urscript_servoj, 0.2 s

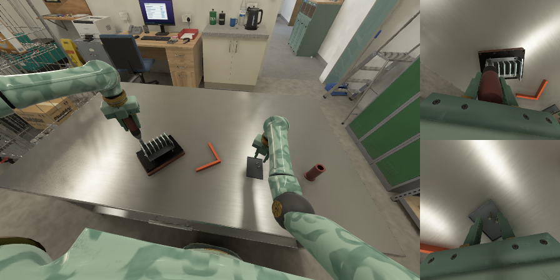R joints 41 -13 6 65 29 -124 70, 545 -164 50, -1 1 -100, -44 -90 0, 34. L joints 100 63 -103 91 120 -96 89, 490 401 220, 0 1 -100, 53 -85 -1, 37. Torso joints 354. Base. Head 10 50. Camera 137 14 626, 63 11 -77, 17 -98 0
servoj([0.7227, -0.2235, 0.0973, 1.1276, 0.5120, -2.1599, 1.2213]) # right
rq_move(177) # right
servoj([1.7447, 1.1001, -1.8040, 1.5961, 2.0993, -1.6763, 1.5547]) # left
rq_move(169) # left
set_torso([0.354])
set_base([0.000, 0.000, 0.0000])
set_head([0.1736, 0.8708])

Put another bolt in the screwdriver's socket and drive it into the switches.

servoj([0.7220, -0.2235, 0.0976, 1.1287, 0.5122, -2.1602, 1.2210]) # right
servoj([1.7319, 1.0980, -1.8033, 1.5922, 2.0876, -1.6624, 1.5479]) # left
rq_move(192) # left
